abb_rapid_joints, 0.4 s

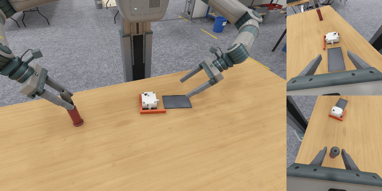R joints 48 80 -61 97 -67 71 98, 486 -468 151, 1 51 -86, 100 -1 0, 62. L joints 55 43 -74 101 -76 59 -63, 520 73 105, -19 -70 -69, -96 27 0, 110. Torso joints 752. Base. Camera 994 -313 589, -69 23 -69, 32 95 0
T_ROB_R: MoveAbsJ [47.5,80.1,-60.9,96.7,-67.2,71.4,97.5], vmax, fine, tool0;
T_ROB_R: g_MoveTo 62.3;
T_ROB_L: MoveAbsJ [55.4,43.4,-74.4,100.8,-75.6,59.1,-63.5], vmax, fine, tool0;
T_ROB_L: g_MoveTo 110.0;
Set_torso [752.0];
Set_base [0.0,0.0,0.0];

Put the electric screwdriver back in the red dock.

T_ROB_R: MoveAbsJ [49.3,81.6,-59.4,95.7,-65.7,75.1,96.7], vmax, fine, tool0;
Set_base [0.1,0.1,0.0];
